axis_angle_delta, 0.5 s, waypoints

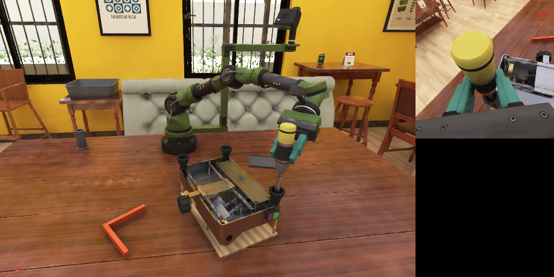R 570 249 250, 59 -60 -55, -71 -70 0, 37. Camera 1075 -6 535, -90 12 -42, 13 99 1

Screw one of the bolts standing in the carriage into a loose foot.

position: 0.0 0.0 -0.4; rotation: 0.93 0.37 -0.05 0.7; gripper: 2.8
